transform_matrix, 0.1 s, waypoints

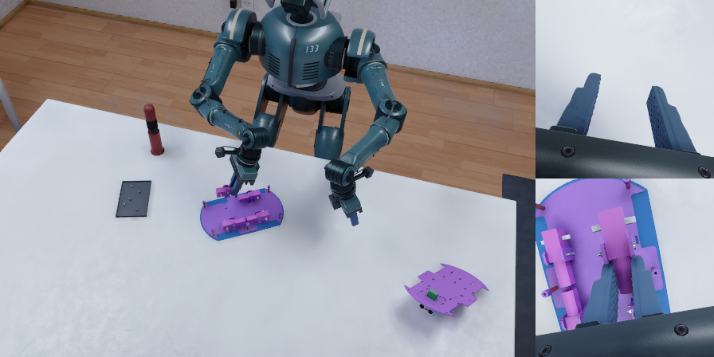R 581 -61 81, 20 -30 -93, -82 -57 0, 14. L 588 305 96, -15 23 -96, 82 57 1, 46. Base. Camera 1630 364 1378, -64 -19 -74, -29 96 0
right matrix: 0.534 -0.821 0.203 0.581 -0.765 -0.571 -0.298 -0.061 0.360 0.004 -0.933 0.081; gripper: 0.014
left matrix: -0.555 0.818 -0.150 0.588 0.787 0.575 0.226 0.305 0.271 0.008 -0.963 0.096; gripper: 0.046
base: 0.000 0.000 0.000

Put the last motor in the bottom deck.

right matrix: 0.535 -0.820 0.203 0.582 -0.764 -0.572 -0.299 -0.063 0.361 0.005 -0.932 0.064; gripper: 0.000
left matrix: -0.553 0.819 -0.154 0.588 0.784 0.574 0.234 0.305 0.280 0.008 -0.960 0.095
